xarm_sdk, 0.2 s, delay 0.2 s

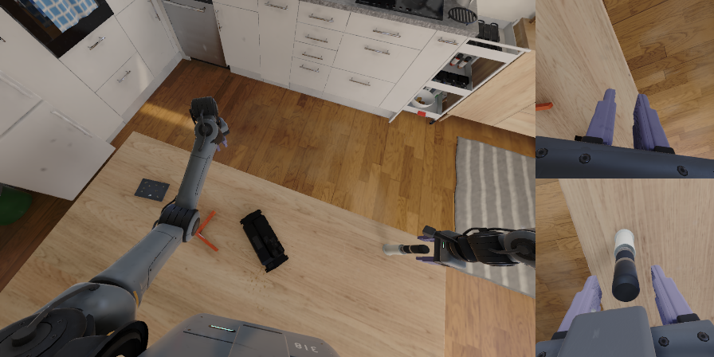R 317 -522 197, 0 0 -100, -98 20 0, 62. L 591 279 214, 0 0 -100, 72 -69 0, 24. Base. Head 10 68. Camera 216 10 865, 37 7 -93, 18 -98 0
right.set_servo_cartesian([316.7, -521.8, 197.1, 180.0, -0.2, -101.5])
right.set_gripper_position(562)
left.set_servo_cartesian([591.3, 279.2, 214.0, -179.9, -0.1, 46.1])
left.set_gripper_position(218)
base.move(0.0, 0.0, 0.0)
head.move(10.1, 67.9)

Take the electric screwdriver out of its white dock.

right.set_servo_cartesian([316.2, -521.2, 156.5, 180.2, -0.1, -101.5])
left.set_servo_cartesian([591.4, 279.3, 214.2, -180.0, -0.1, 46.1])
base.move(0.0, -0.1, 0.0)
head.move(10.3, 67.9)
